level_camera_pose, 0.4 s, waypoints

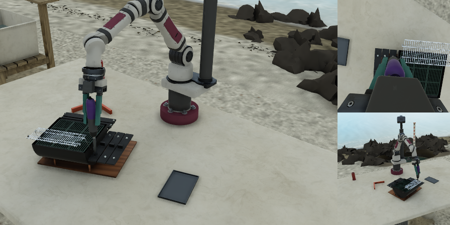R -240 625 1063, -6 96 -26, -97 0 25, 29. Camera 839, 1 49 87, 100 -1 0
R440656516494596474403500525029

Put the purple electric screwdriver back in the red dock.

R440657516494597475403500525000
